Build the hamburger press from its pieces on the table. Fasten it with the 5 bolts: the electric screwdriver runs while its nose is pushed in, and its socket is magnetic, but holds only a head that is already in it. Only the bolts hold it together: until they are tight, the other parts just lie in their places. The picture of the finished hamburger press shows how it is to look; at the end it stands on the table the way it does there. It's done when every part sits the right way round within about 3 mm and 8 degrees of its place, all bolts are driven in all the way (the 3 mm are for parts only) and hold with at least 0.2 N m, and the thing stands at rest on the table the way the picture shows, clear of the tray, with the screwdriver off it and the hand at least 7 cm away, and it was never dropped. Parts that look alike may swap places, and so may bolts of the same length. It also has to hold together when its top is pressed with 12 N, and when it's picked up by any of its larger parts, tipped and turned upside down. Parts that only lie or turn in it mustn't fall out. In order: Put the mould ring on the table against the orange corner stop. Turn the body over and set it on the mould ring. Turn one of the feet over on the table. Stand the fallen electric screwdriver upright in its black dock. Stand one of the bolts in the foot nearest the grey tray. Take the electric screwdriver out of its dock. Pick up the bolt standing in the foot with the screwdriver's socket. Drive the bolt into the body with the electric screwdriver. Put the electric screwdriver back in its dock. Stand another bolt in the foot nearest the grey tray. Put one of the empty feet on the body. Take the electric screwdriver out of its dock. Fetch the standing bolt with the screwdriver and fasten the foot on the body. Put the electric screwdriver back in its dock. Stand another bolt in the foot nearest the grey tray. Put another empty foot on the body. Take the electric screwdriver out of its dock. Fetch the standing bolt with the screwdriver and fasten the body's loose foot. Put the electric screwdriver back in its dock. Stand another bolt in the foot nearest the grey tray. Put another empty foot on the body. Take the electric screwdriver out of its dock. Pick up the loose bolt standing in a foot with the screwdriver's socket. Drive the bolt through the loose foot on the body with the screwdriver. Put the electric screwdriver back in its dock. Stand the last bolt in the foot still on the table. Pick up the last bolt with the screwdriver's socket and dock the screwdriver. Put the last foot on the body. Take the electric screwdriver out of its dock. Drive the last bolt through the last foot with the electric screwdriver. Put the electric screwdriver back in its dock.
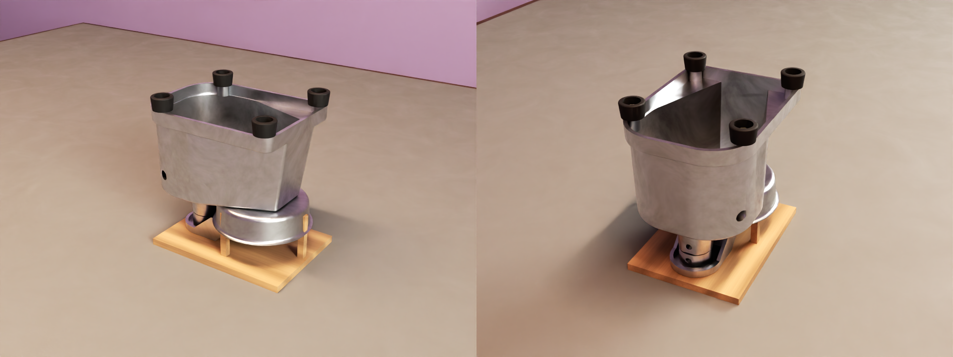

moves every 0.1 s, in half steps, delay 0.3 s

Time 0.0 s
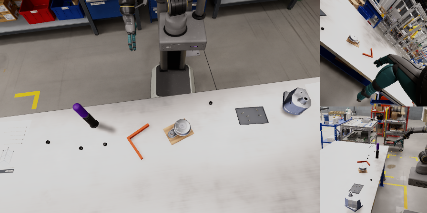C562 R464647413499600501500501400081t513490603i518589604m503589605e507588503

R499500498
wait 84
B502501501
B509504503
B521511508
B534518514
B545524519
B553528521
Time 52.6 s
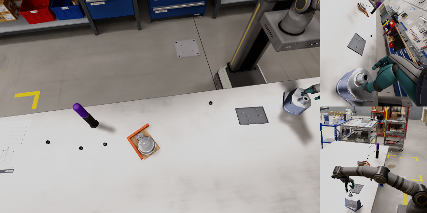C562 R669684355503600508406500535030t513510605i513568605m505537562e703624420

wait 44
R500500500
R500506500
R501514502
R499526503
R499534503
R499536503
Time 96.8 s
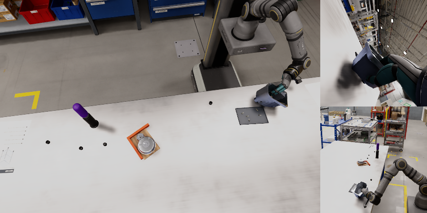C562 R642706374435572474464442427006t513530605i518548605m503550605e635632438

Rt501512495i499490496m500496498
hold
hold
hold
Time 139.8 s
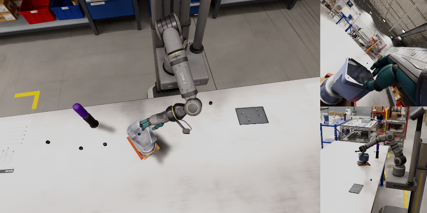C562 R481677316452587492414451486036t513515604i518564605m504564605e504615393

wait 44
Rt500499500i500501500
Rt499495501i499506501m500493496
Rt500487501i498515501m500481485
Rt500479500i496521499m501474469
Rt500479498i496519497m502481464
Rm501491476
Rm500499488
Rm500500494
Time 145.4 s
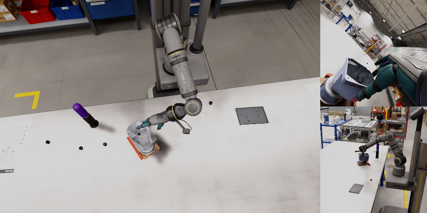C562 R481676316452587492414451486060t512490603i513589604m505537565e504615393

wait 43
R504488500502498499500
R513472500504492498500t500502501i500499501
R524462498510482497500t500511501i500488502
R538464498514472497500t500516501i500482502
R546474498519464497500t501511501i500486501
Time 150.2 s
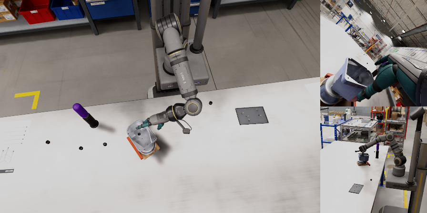C562 R482676316452587492414451485061t512490603i513589603m505537562e505615393

R550482496520460496500t501508500i500490499
R550488496521458498500i500489500
R550492496521456498500t500502498i500490500
R550494496522456499500t500506499i500495500
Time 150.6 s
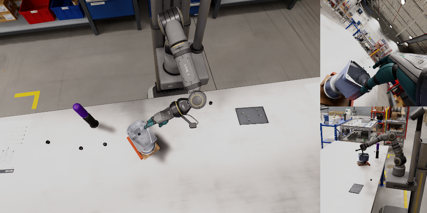C562 R487671316454589492417454469039t513503607i513573606m505537562e507612398

R550494496522456499500t500510500i500497500
R548494497522458502500t500501500i500498500
R549496498522456502500t500510499i501486497m500500499
R549498498521456505500t501524494i503473491m500500497
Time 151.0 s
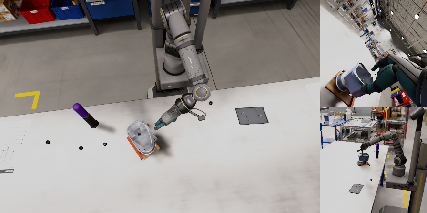C562 R496669315457590492427460445029t513508605i513563605m505537562e509609403

R551498497521456505500t504539486i506464482
R551500497520458507500t499498501i499512503m500500501
R553500497520458507500
R550500496518458508500
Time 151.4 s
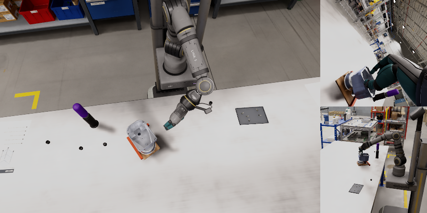C562 R503669314457590492443467425003t514525602i515544600m505537560e512607408

R551500497519456510500m500500501
R551500497517456511500t500497500
R551500497518456513500
R549500498517456514500
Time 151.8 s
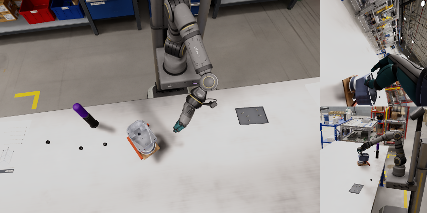C562 R512669314455589492463474411017t512519604i513560606m505537562e513606411

R550502500517456514500
R552502499515456515500
R554502498515458515500e497500499
R554502498513458516500
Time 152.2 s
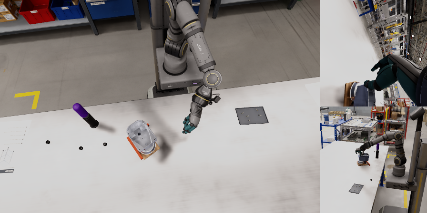C562 R520669313451586489488481403020t512517604i513562606m505537562e515606413

R553502497511458517500
R555504497510456519500
R557504496509456520500
R558502498508458519500
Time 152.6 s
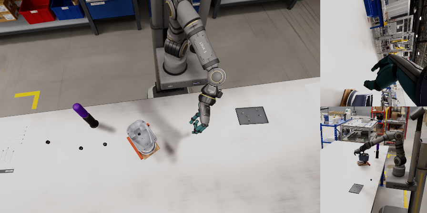C562 R528669313447583484513489401020t512517604i513562606m505537562e515606413

R555502500507462517500
R550502500505470513500
R546502500503478510500
R536502499501486506500
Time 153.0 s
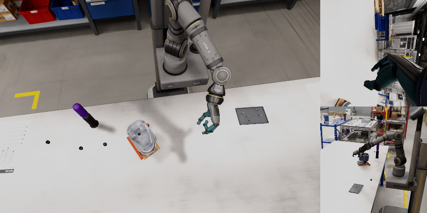C562 R538669312443578475536496407020t512517604i513562606m505537562e515606412

R522500499
R509500500501496502500
hold
hold
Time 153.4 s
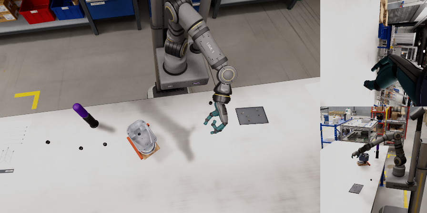C562 R545669312442575469548501412020t512517604i513562606m505537562e515607410

hold
hold
B500498500
B499492500
B498482500
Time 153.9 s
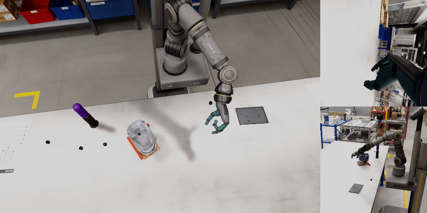C562 R545669312442575469549501413020t512517604i513562606m505537562e514607409

B497472500
B496464500
B496456500
B495448500
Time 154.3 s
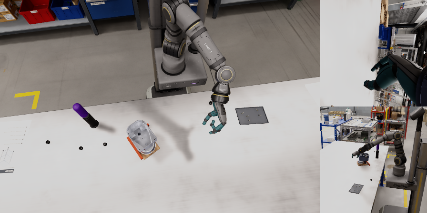C562 R541669312442575469549501413020t512517604i513562606m505537562e511607409

B494441500
B493436500
B493431500
B492427500
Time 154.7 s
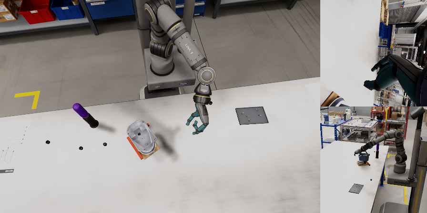C562 R523670312442575469548501413020t512517604i513562606m505537562e495607409

B492424500
B492423500
B492423500
B492424499
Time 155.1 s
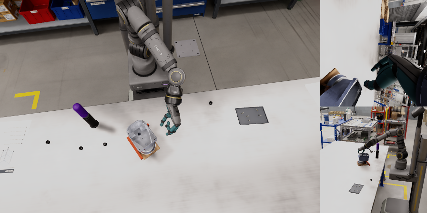C562 R495670312442575469548501413020t512517604i513562606m505537562e468607409

B492426499
B493430500
B493434500
B494440500
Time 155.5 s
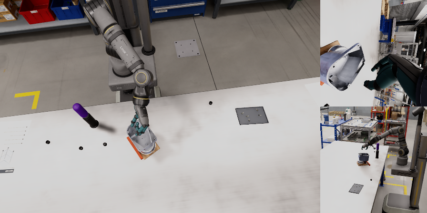C562 R464669312442575469548501412020t512517604i513562606m505537562e437607409

B494446500
B495454500
B496462500
B497470500
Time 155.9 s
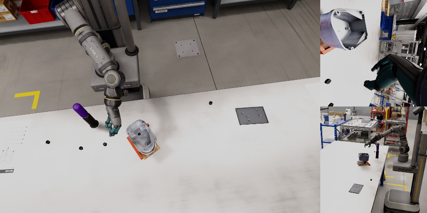C562 R438669311442575469548501412020t512517604i513562606m505537562e411607409

B498479500
B499489500
hold
hold
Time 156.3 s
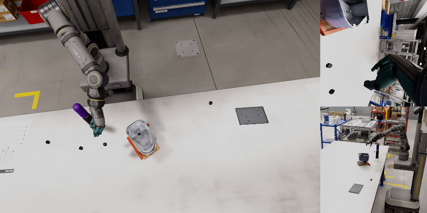C562 R424669311442575469548501413020t512517604i513562606m505537562e395607409

hold
hold
hold
hold
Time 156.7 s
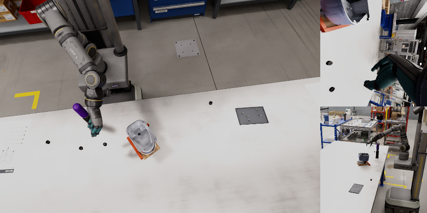C562 R423669311442575469548501412020t512517604i513562606m505537562e392607408

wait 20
R500498500
R502496499
R504510500
R508546498
R511584499
R511610499
R512618501
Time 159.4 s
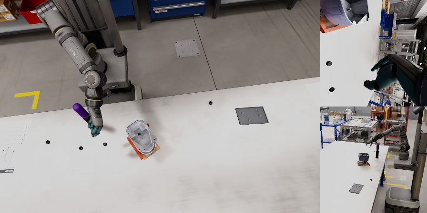C562 R423670311442575469548501412020t512517604i513562606m505537562e392607408

R507618501
R507614501
R505606502e497542431
R504590503
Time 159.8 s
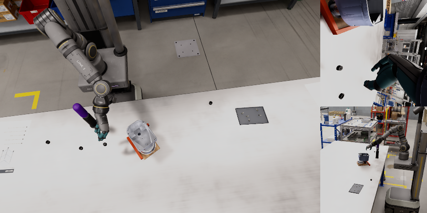C562 R425686311441575469548501412020t512517604i513562606m505537562e391610399

R501572502
R501552502
hold
R500514500
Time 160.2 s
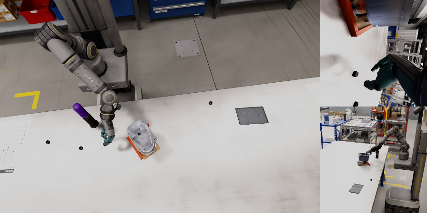C562 R426703311442575469548501412020t512517604i513562606m505537562e390617388

hold
hold
hold
hold
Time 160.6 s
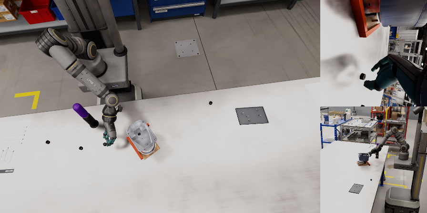C562 R426708312442575469548501413020t512517604i513562606m505537562e391620384

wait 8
R496504497
R492510498
R488518495
R485524494
R486524491
R486522491
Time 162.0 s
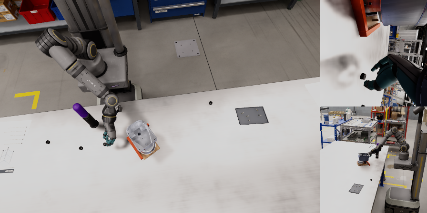C562 R426708311442575469548501413020t512517604i513562606m505537562e391620384

R489518492
R491516496
R494510497
hold
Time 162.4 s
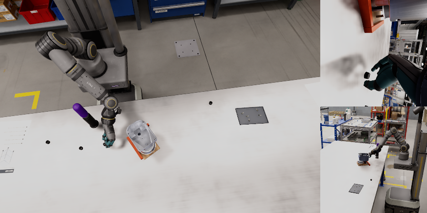C562 R424712310442575469548501413020t512517604i513562606m505537562e390622382

hold
hold
Rt500503500i500497500
Rt500505500i500494500
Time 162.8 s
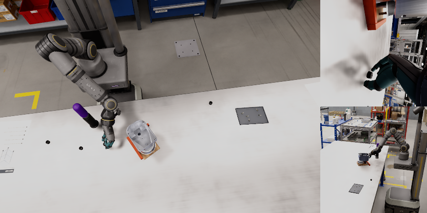C562 R423714310442575468549501413020t512517604i513562606m505537562e390623380

hold
Rt500505500i500493499
Rt501504500i501492499
Rt501504500
Rt501504500i501494500
Rt501504500i501495500
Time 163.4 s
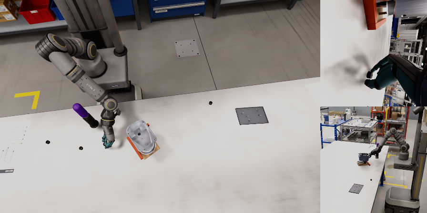C562 R423714310442575468549501413014t512521604i512558606m505537562e390623380

R498502501t501505500i501494500
Rt500505500i501492499
Rt500501500i500495499
R498502501501500497500t500502499i501494498m500500499
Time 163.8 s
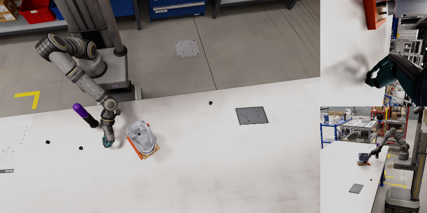C562 R423714310442575468548501413008t512525604i513554606m505537562e390623380

R496498500509500486500m500500498
R495492498515500474500
R494488497521500464500i501495499m500500498
R493488495524500460500
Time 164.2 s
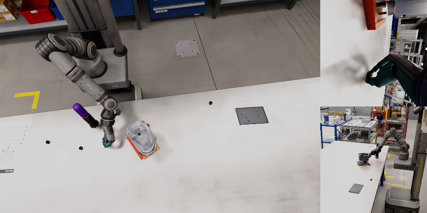C562 R423714310442575468549501413006t512526605i513553606m505537562e390623381

R493488495525500457500t501503499i500497499e457488521
R493490495526498456500
R493492495525500454500
R493492495525500454500
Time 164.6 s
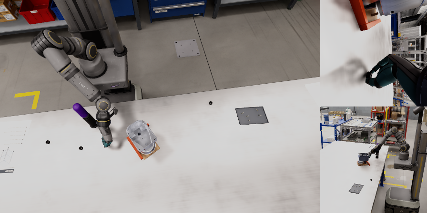C562 R422713310455586476548501413007t512525605i513551606m505537560e385620384

R493494495524500455500
R491496496524500455500
R488500495524500455500
R488500495525500454500
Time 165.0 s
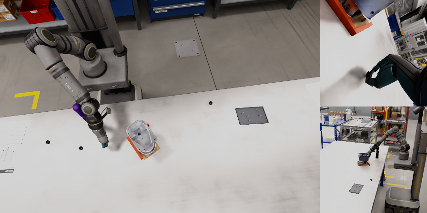C562 R422712309477597489549502413007t513525604i513551605m505537560e378620386

R490500494525500454500
R490500494525500454500
R492500493524500455500
R493500495524500455500
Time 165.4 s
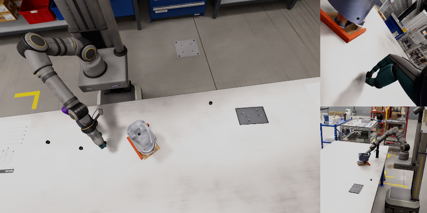C562 R421712309500600501549501413006t513525604i513551605m505537560e365627385

R491502496524500455500
R492504498524500455500
R492506498525500454500
R494508497525500454500e470608500
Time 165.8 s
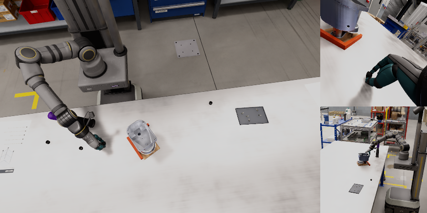C562 R421712309524596515549501413006t513525604i513551605m505537560e351642384

R495510496524500455500
R495512496524500455500
R496514497525500457500
R496516497525500457500
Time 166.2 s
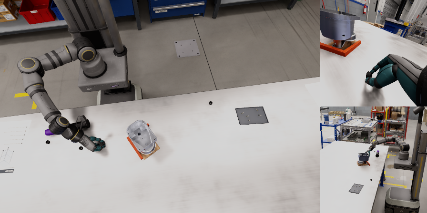C562 R420713309547584527549500413006t513525604i513551605m505537560e344659384

R496512497519500467500
R497508499
hold
hold
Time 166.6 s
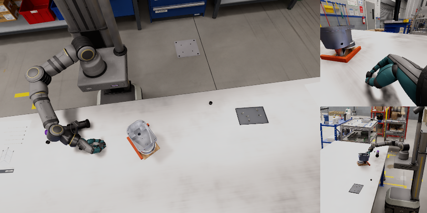C562 R420715308565566537549500413006t513525604i513551605m505537560e343673384

hold
hold
hold
Rt500501500i500499500
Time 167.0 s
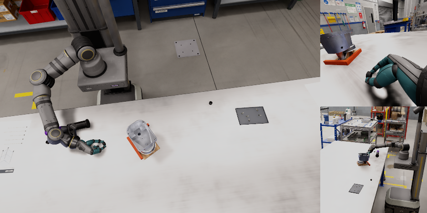C562 R420715308571559540549499413006t513525604i513551605m505537560e343678384

Rt500499500i500501500
hold
Rt500498500i500502500
Rt500497500i500503500
Rt499495500i499505500
Rt499491500i499512500m500500501
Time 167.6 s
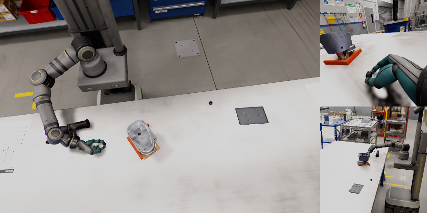C562 R420715308571559540549500413007t514524604i513552605m505537560e343678384

Rt498490500i499513500m500500502
Rt498491500i499513500
Rt498493500i499509500
R502500499497500506500m500500501
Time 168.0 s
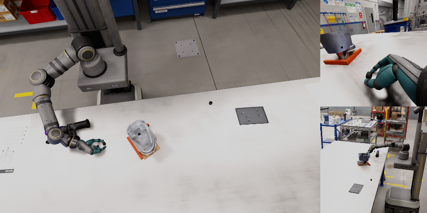C562 R420715308571559540549500413015t514519604i513557605m505537560e343678384

R502500499493500513500t499500500i500500501
R503498501489500522500t499504500i500498500
R503498501488500525500m500500499
R504496503487500525500t499505500m500500498
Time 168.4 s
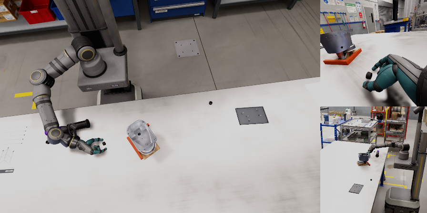C562 R420715308570560539549500413025t513513604i513566605m505537562e343678384

R503496501487500523500
R503496501486500524500
R503496501486500524500i500498500m500500499
R503496501486500524500
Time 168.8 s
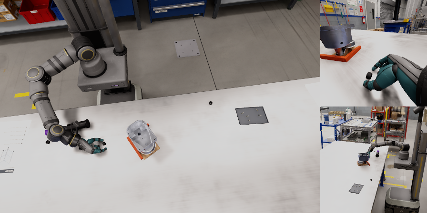C562 R420715308562570535549500413022t514516604i513564605m505537561e343671384

R504496503487500523500t499502500
R504496503487500523500i500499500
R504496503488500525500t499498500m500500503
R504496503487500525500
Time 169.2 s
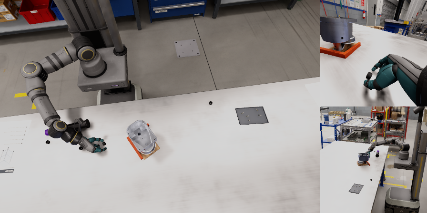C562 R420714308552580529549500413019t513518604i513563605m505537560e343664384

R503496501487500525500
R503496501486500524500t500499500
R504496503487500523500e521450500
R504496503487500523500
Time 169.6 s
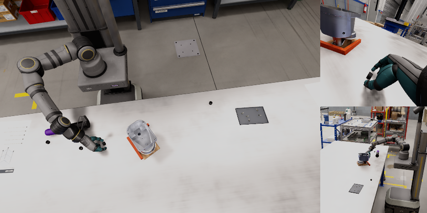C562 R420714309541588523549500413019t513517604i513562605m505537562e345655383

R504496503487500523500
R503496501486500524500
R504496503486500524500
R503496501486500524500
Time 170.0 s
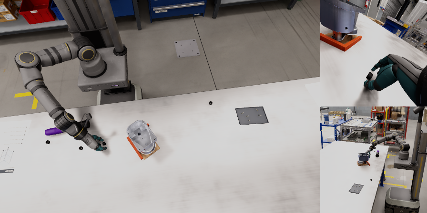C562 R420714309529594517549500413020t512517604i513562605m505537562e348647383

R504498503487500523500
R505498502488500525500
R505500502488500525500
R505498502487500525500
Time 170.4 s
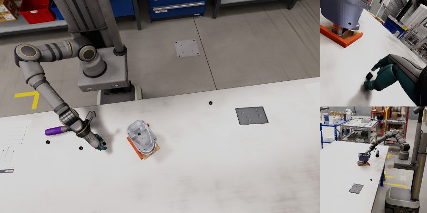C562 R421713309517598509549500413020t512517604i513562605m505537562e354637384

R504500503487500523500
R504498503486500524500
R504500503487500523500
R504498503486500524500e567464509
